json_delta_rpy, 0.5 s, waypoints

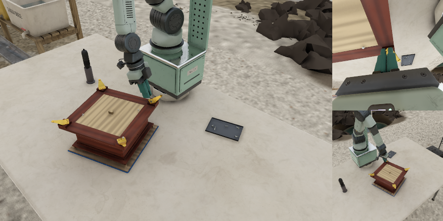R 275 114 941, -10 28 -95, -94 -33 0, 6. Camera 862 762 1583, -56 -52 -64, -68 73 0

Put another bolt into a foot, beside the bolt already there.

{"arm": {"position": {"x": 0.5, "y": -0.6, "z": -4.5}, "rotation": {"roll": 0.0, "pitch": -0.2, "yaw": 0.0}, "grip": 0.00}}
